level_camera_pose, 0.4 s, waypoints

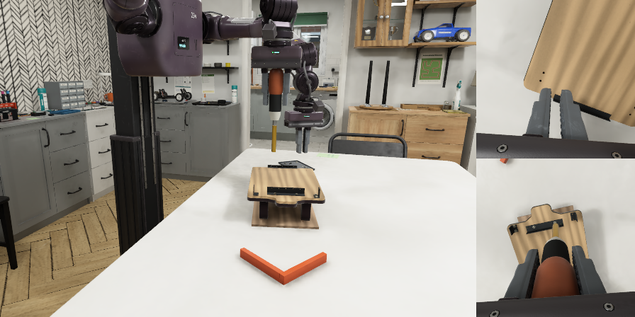R 88 66 817, 0 100 -1, -98 0 21, 34. L 204 238 1058, 0 100 0, -98 0 -21, 10. Base. Camera 395, 0 25 97, 100 -1 0
R522516454500600499402500521034 L551559514500600500402500479010 B500500500

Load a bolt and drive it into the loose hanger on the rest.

R522516454500600499402500521000 L551559527500600500420500440020
